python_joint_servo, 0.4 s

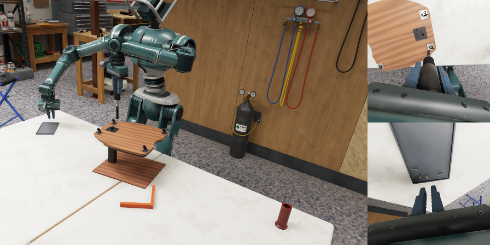R joints 56 54 -86 73 -112 81 -22, 414 -438 51, -25 -26 -93, 73 -68 0, 12. L joints 95 32 -85 104 -84 96 57, 430 98 356, 0 0 -100, -27 -96 0, 35. Torso joints 488. Base. Camera 1405 1003 808, -80 -44 -41, -52 85 10
right.servo_j([0.977, 0.935, -1.508, 1.281, -1.954, 1.417, -0.375])
right.gripper.move(0.012)
left.servo_j([1.662, 0.556, -1.485, 1.815, -1.459, 1.684, 0.992])
left.gripper.move(0.035)
torso.move(0.488)
base.move(0.000, 0.000, 0.000)

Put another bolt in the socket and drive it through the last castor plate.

right.servo_j([0.977, 0.935, -1.508, 1.282, -1.954, 1.417, -0.375])
left.servo_j([1.641, 0.555, -1.498, 1.821, -1.483, 1.664, 0.997])
left.gripper.move(0.020)
